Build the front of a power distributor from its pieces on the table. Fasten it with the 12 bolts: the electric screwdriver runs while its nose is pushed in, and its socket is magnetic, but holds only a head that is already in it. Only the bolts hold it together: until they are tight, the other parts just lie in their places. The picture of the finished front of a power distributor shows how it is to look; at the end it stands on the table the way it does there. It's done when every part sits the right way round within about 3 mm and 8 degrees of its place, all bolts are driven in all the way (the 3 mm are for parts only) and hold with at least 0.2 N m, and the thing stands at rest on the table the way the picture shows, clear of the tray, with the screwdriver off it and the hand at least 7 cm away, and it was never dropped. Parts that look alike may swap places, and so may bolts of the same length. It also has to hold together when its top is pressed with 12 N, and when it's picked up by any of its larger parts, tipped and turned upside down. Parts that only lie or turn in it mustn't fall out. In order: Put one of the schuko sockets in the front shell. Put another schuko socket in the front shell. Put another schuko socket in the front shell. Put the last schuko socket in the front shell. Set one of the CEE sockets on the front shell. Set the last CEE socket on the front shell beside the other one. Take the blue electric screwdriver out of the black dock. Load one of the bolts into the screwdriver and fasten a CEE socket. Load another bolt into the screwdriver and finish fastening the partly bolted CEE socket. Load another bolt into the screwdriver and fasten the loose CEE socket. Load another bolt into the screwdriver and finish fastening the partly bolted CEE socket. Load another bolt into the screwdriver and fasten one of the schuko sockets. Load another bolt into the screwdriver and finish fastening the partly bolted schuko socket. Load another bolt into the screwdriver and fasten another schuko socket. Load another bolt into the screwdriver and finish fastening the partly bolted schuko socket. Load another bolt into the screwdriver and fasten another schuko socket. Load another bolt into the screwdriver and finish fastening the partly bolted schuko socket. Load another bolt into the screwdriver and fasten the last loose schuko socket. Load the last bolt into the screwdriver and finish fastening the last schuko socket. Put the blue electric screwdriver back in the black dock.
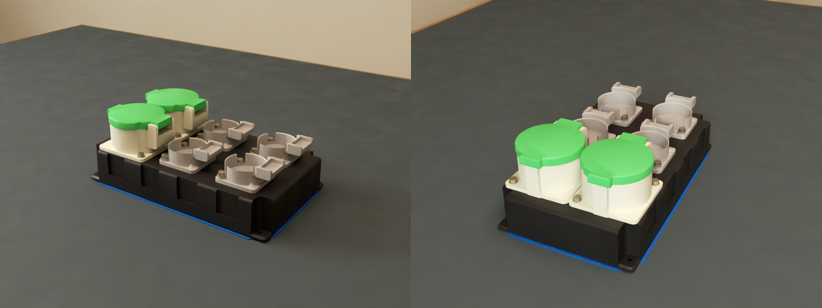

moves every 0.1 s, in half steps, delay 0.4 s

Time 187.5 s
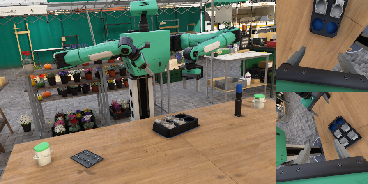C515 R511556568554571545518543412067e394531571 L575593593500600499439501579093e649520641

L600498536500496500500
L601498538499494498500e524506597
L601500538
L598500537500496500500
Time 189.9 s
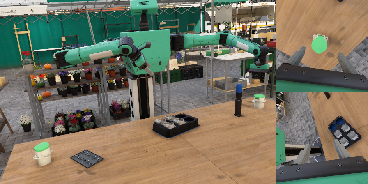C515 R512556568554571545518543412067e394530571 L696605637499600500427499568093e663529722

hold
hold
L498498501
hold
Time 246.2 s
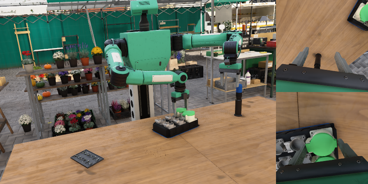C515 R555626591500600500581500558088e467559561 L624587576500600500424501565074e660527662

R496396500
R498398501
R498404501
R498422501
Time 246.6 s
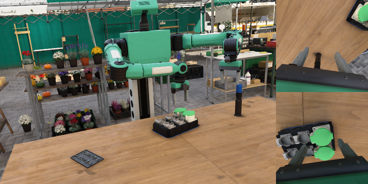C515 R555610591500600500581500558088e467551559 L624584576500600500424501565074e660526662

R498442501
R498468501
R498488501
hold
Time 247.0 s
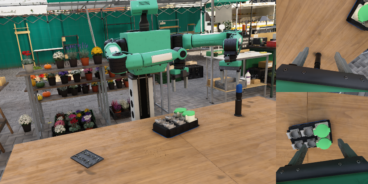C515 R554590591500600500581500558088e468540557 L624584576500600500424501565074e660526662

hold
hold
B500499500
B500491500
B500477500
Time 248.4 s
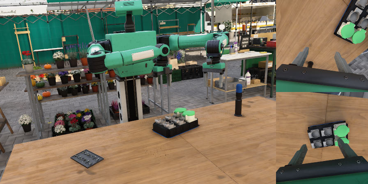C515 R526585580500600501581499558088e443536548 L595584565501600500424501565074e635526652

hold
hold
hold
hold
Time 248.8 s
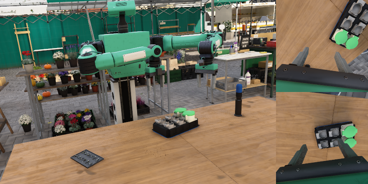C515 R518584577500600501581499558088e432536544 L587584562501600500424501565074e624526649

hold
hold
hold
hold
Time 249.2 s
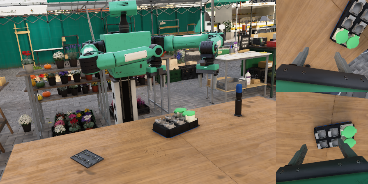C515 R519584578500600501581500558088e433536544 L588584563500600500424501565074e625526649

hold
hold
hold
hold
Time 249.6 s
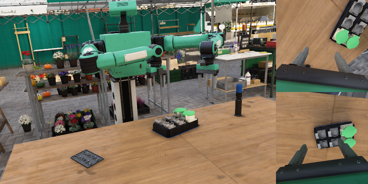C515 R519585578500600501581500558088e433536544 L589584563500600500424501565074e625526649

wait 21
R496498502500500500460 L498498501500500500503
R488502495500502500460 L507496508500498500500
R475506484500506500460 L519496517500492500495
R454514466500512500460 L538494532500484500500
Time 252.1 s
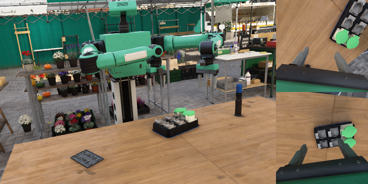C515 R519585578500600501581500558088e433536544 L588584563500600500424501565074e625526649

R436522451500518500467 L556496544500476500500
R423526440500524500500 L570496553500468500500
R418528438500526500500 L576494559500462500500
R417528436500528500500 L579494559500458500500e514496570
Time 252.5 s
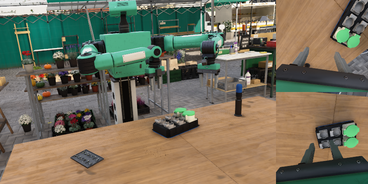C515 R516586575500600501583500556031e430536543 L591584565500600500422500562072e625526651

R418530438500532500500 L580494561502456499500
R417530436498534501500 L580494561502454499500
R417530436498534501500 L579494559500452500500
R417530436500536500500 L580494558500454500500
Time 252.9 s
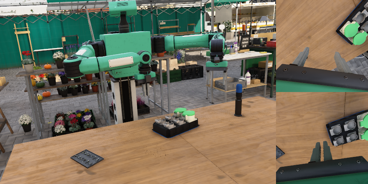C515 R501591563500600501591499541008e412539542 L607584576500600500409500542072e629527665

R416528435500538500500 L580492558502454499500
R416528435498538501500 L579492559502456499500
R417530436498538501500 L579494559499458498500
R417530436500536500500 L578496558499464498500
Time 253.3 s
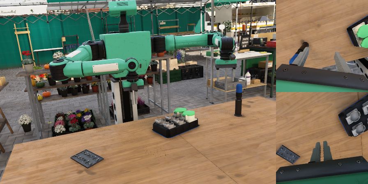C515 R484598549500600501598500518008e393542545 L624583588500600500400500509072e631526680

R417528436500536500500 L574500555500470500500
R417528436497536499500 L555510542502478499500
R417528436498536501500 L527526524
R417530436500536500500 L507524508
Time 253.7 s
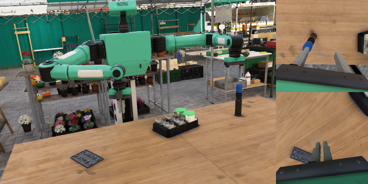C515 R467604535500600500599500490008e377544550 L641582600500600500402500478072e631527692

R417530436500534500500 L498512501
R417530436497532499500
R417530436497530499500e476500515
R419530437500528500500
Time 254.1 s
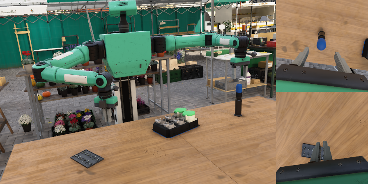C515 R450610522500600500594500465008e365545556 L651586608500600501406500466072e630528698

R423528440500526500500
R433524450498520501500
R447518463498514501500
R470508478
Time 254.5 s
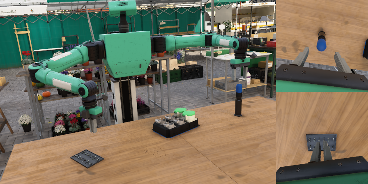C515 R433617508500600500583500444008e358545560 L650587607501600501406501466072e630528698

R488502491
hold
hold
R499498503
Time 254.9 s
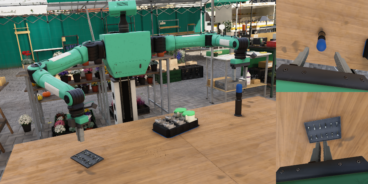C515 R421622498500600500575500434008e356546562 L650587607501600501406501466072e630528698

hold
hold
hold
hold
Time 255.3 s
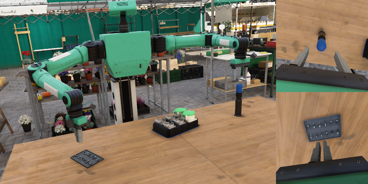C515 R420622498500600500575500434008e356546562 L651587607501600501406501466072e630528698

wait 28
R501508497500496500500 L499510503
R503522489500492500500 L499526503
R507540480500482500500 L501550502498500501500
R511554474500474500500 L501570502
R509554479500476500500 L501576502e502506487
R503544489500486500500 L499572503
R498530496499494498500 L498558501
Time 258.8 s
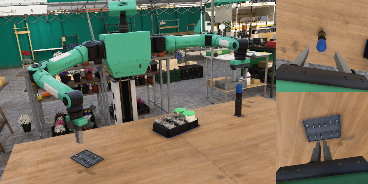C515 R421624497500600500577500436008e357547562 L651589607501600501406501466072e630529698

R498522501 L497548504
L496538502
R498502501 L498532501
L498520501
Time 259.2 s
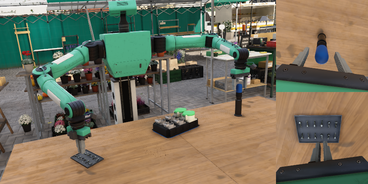C515 R422635492500600500585500448008e363552559 L651604607500600500406500466072e630530697

hold
hold
L499498503500498500460
L499498503500498500460
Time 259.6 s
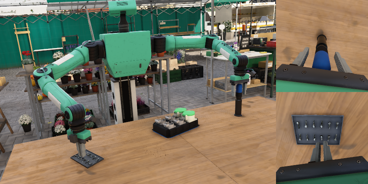C515 R422638492501600500586499449008e364553559 L651614607500600500406500466072e631532695

L498498501500500500460
L498498501500500500461
hold
hold
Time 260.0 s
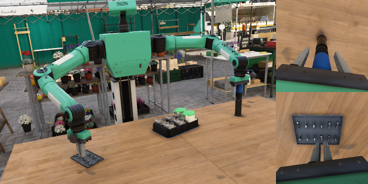C515 R422638492501600500586499449008e364553559 L651615607500600500406500466060e631532695

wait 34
R499504503500502500500 L498492501
R499516503500510500500 L496478502
R499528503500514500500 L496462502
R497534504500512500500 L496450502
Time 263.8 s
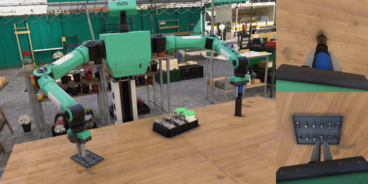C515 R422638492501600500586499449008e364553559 L651615608500600500406500466036e631533695

R498528501498508501500 L498448501
R498514501 L498448501
L498450501
L498452501
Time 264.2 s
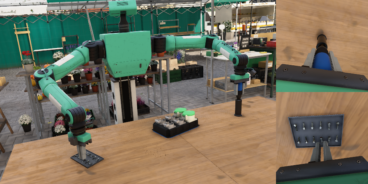C515 R422642492500600500582500443008e365555559 L651610608500600500406500466036e630532696

L498452501
L498452501
L498450501
L496450502
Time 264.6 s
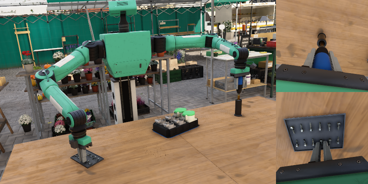C515 R422645492500600500581500441008e366556559 L651600608500600500406500466036e630530698

L496452502
L497454499
L497462499
L498478501
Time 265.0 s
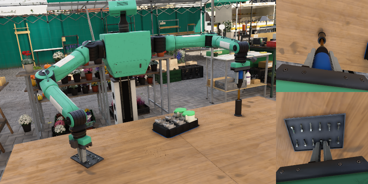C515 R422645492500600500581500441008e366556559 L651591607500600500406500466036e630529699

hold
hold
hold
hold
